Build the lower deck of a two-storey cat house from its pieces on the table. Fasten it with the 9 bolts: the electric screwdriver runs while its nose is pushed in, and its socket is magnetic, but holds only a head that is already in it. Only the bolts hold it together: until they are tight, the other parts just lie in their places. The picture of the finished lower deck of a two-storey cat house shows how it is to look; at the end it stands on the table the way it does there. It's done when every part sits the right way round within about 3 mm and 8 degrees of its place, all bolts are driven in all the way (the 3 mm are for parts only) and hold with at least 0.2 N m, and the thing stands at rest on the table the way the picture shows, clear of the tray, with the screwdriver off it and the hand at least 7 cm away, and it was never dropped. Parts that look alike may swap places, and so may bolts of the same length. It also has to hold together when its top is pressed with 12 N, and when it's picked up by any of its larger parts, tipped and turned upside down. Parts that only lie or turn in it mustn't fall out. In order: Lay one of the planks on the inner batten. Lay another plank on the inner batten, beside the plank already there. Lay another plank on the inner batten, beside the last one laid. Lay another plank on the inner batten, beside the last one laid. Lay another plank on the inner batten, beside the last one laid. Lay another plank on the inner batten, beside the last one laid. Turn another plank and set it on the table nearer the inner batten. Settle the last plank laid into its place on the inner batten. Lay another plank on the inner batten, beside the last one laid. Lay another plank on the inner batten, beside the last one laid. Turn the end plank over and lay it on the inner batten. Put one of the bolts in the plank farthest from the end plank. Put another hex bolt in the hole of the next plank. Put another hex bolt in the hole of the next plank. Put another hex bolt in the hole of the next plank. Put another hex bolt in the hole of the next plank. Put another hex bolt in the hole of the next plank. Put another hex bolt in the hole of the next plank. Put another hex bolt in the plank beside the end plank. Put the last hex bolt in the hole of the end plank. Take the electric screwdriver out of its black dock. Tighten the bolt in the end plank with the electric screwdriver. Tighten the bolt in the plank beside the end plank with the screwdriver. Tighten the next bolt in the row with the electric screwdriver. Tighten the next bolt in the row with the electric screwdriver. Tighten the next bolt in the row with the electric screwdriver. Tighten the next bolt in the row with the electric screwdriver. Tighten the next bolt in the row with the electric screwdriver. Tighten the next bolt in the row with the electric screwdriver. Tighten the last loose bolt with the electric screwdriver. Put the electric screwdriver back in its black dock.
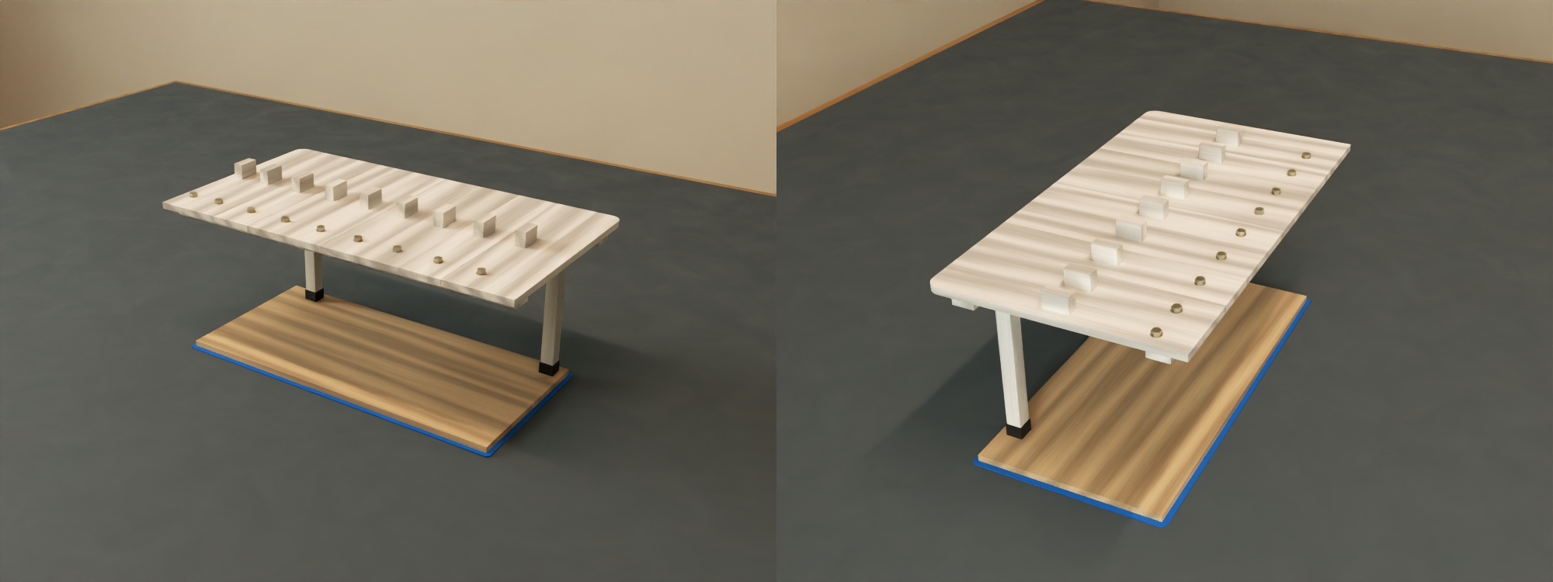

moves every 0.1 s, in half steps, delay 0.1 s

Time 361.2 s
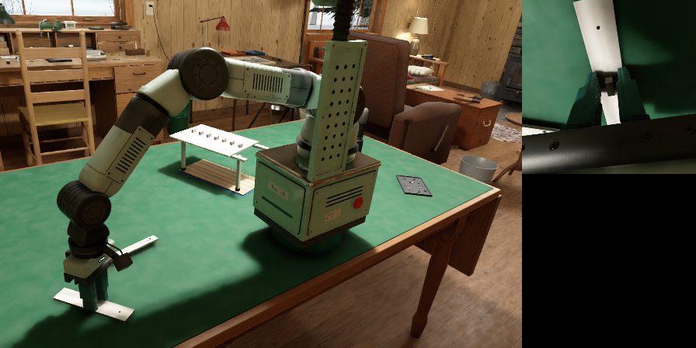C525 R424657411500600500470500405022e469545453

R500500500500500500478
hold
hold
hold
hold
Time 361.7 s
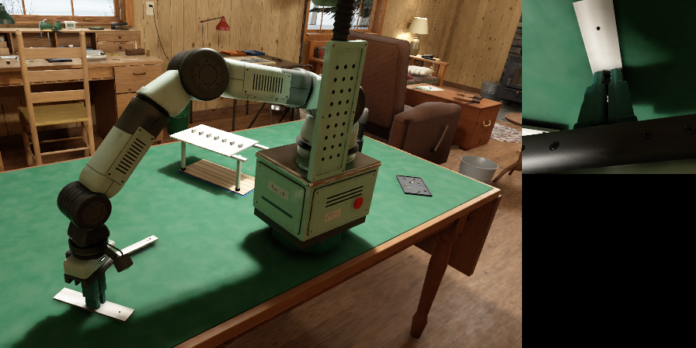C525 R424657411499600500470500405007e469545453

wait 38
R500496500
R501484503
R504470509
R512454525
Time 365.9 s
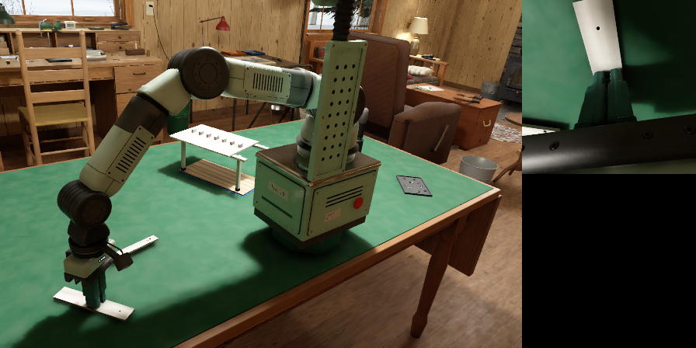C525 R424656411499600500470500405007e469544453

R521446546
R529448568500496500500
R538454585500490500500
R542458594501484498500
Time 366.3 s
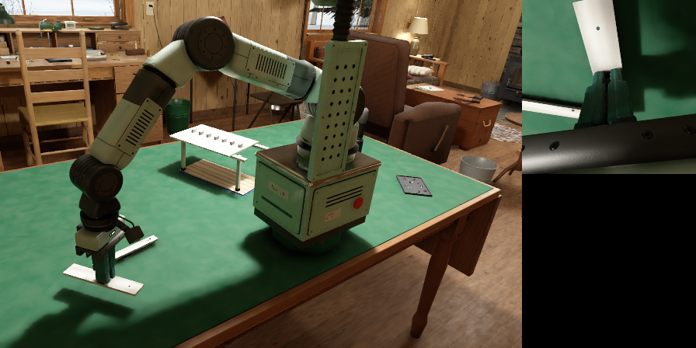C525 R429645420499600500471500404007e471529460

R541462596501478498500
R542464594501472498500
R543466592501470498500
R543468592500470500500
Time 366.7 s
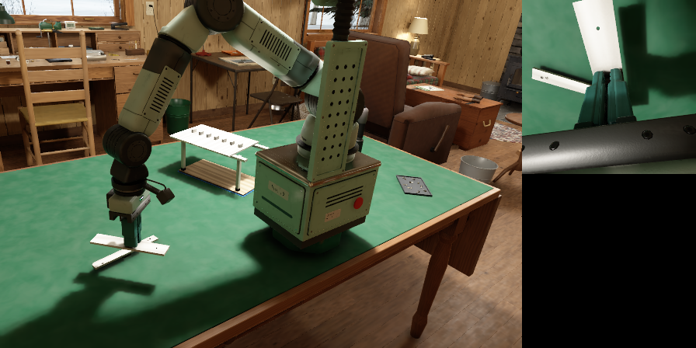C525 R438637440499600500487500401007e475513473

R542470594500470500500
R541472596501470498500
R540474597501470498500
R538476596500470500500
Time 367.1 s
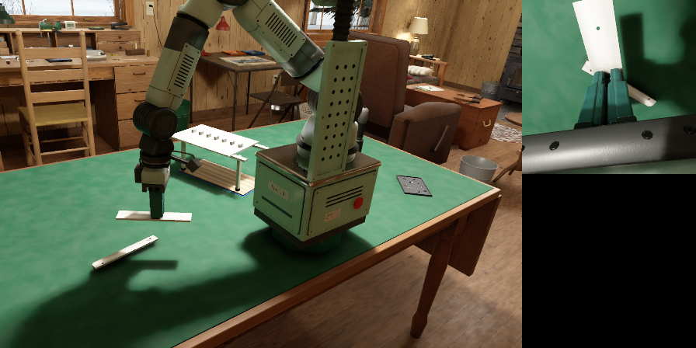C525 R447630461499600500510500400007e480502488

R540478597500470500500
R542478598501470498500
R543478597501470498500
R544476595500470500500
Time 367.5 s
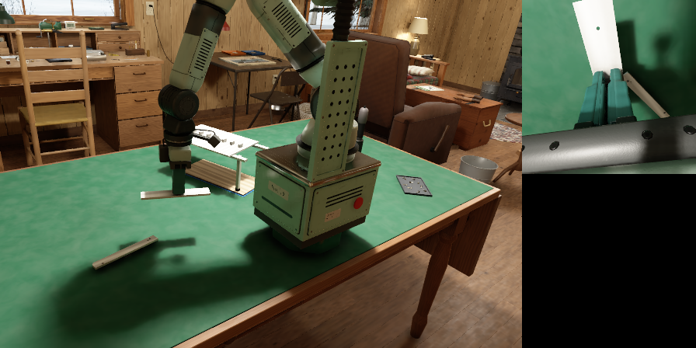C525 R455625482500600499532499405007e488494503

R546474596500470500500
R546474594501472498500
R546474591501472498500
R548472595500470500500
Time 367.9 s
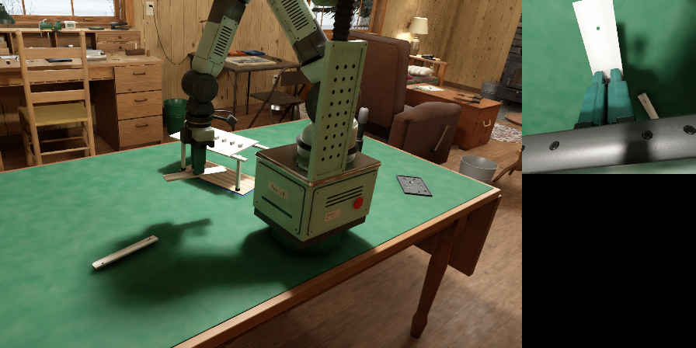C525 R464620500500600499550499413007e499488518

R547472592500470500500
R547472592502470501500
R549474593503470499500e578488545
R550480596501470498500
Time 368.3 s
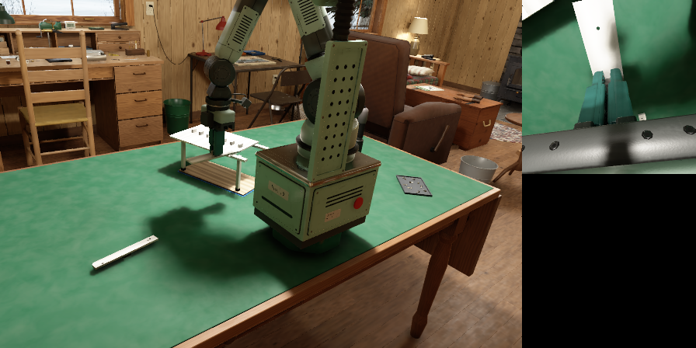C525 R475613523500600499570500428007e515484529

R553488595500474500500
R555498594500480500500
R557506591500486500500
R558522585
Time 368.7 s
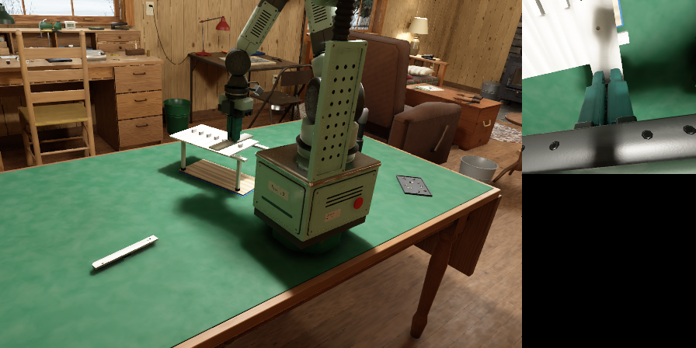C525 R486611543500600499582500443007e531483539

R550534571
R538542548
R523542529
R511534513
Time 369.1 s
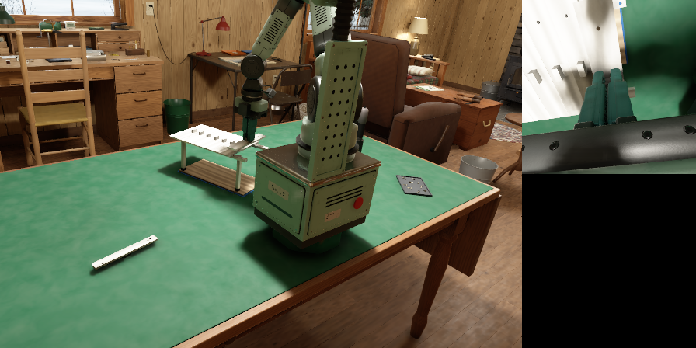C525 R497617558500600499584499445007e537488548

R503522504
R500512500
R499506502
hold
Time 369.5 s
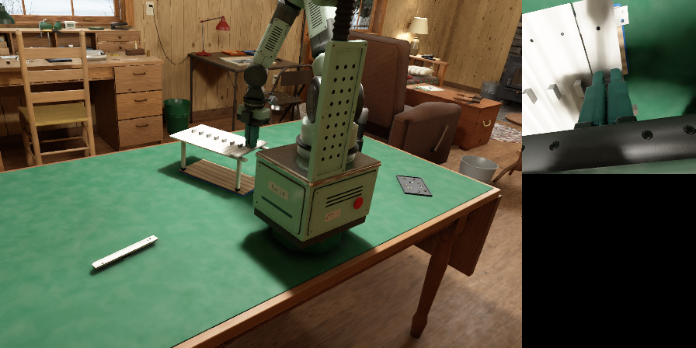C525 R498623560500600499584500445007e533491551

hold
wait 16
R500502500
R499504502
R499506502
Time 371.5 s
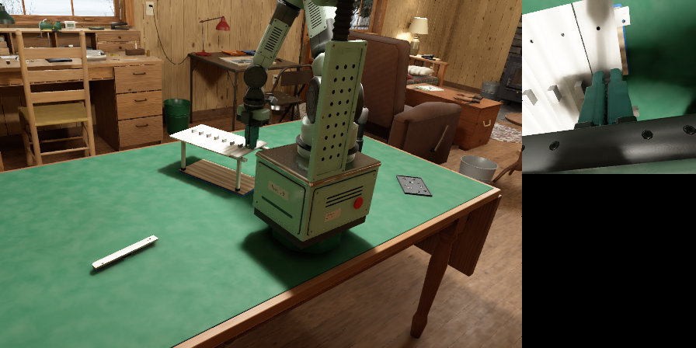C525 R498623560500600499584500445007e533491552

R497506501
R497504501
R497502501
R498502499
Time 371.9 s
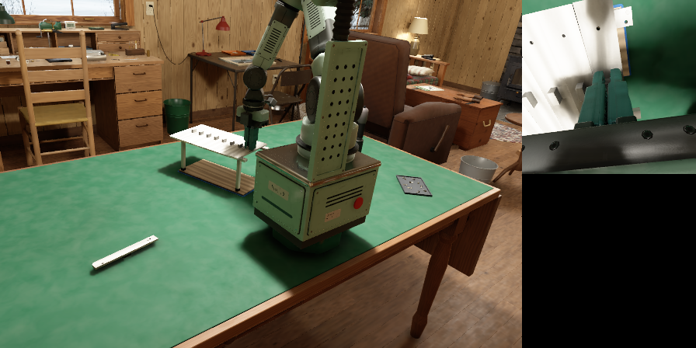C525 R498624560500600499584500445007e532492552

hold
R501504498
R502504501
R502504501
hold
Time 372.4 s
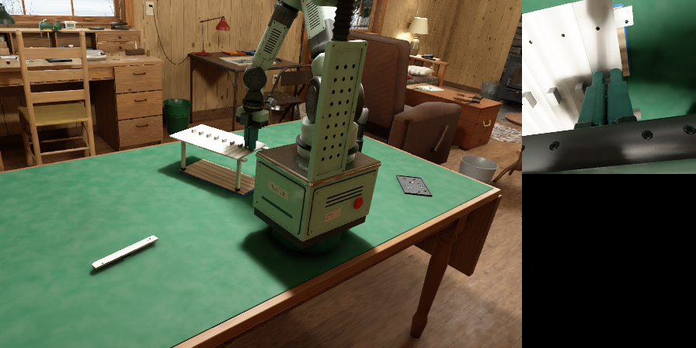C525 R498625560500600499584500446007e532492553

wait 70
R502504501501500498514
R502504501501500498512
R502504501500500500500
R500504500
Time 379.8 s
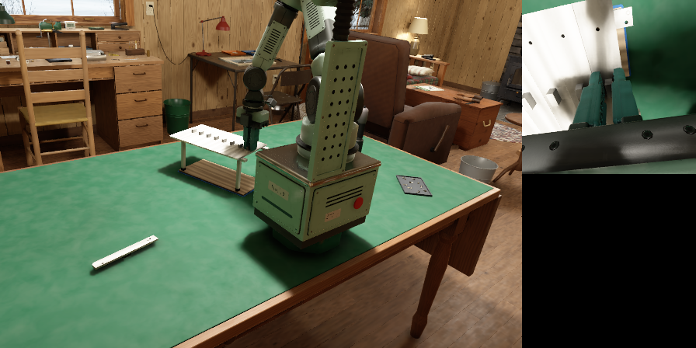C525 R498625560500600499584500446018e531492553

R498496499
R498482499
R493466492500500500481
R484452475
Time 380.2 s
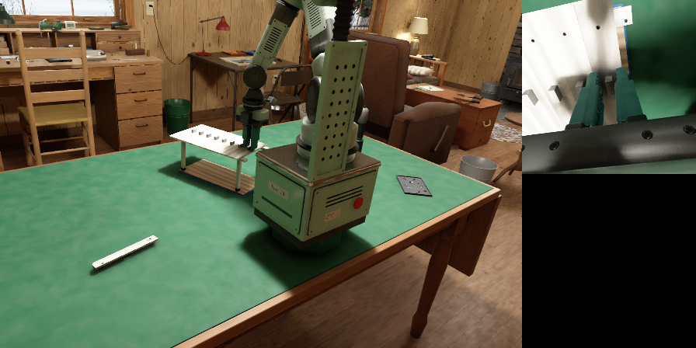C525 R498623560500600499584500446012e532491552

R468452455
R453462436500502500500
R445478422500504500500
R439494416
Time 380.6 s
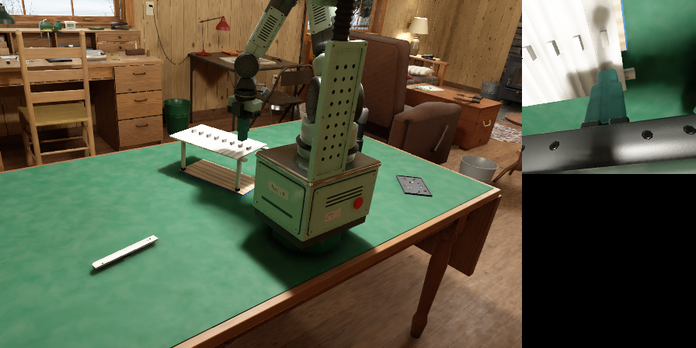C525 R491614551500600500584500445000e533485543

R437510415498502499500
R439522416498504499500
R440528414500504500500
R440528414
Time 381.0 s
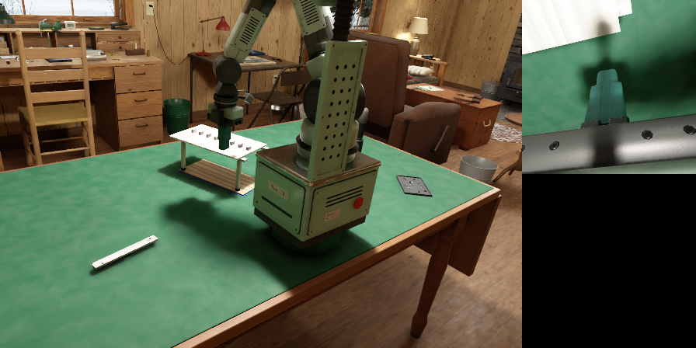C525 R477616531501600500582499443000e519486537

R441526417499504502500
R439528416
R439528416500504500500
R439526416
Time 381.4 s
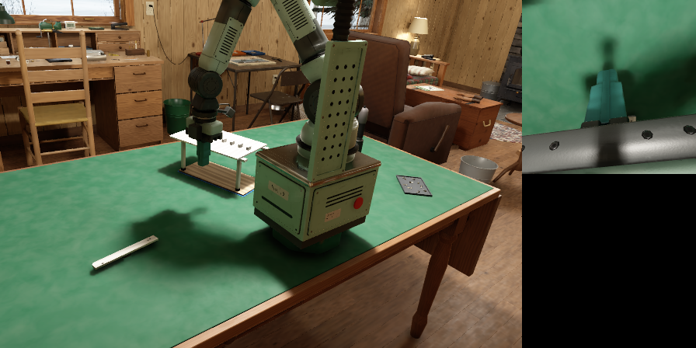C525 R464622512500600500581500441000e501491529

R440522419500502500500
R441522417499504502500
R440522414e444538460
R441522417500502500500
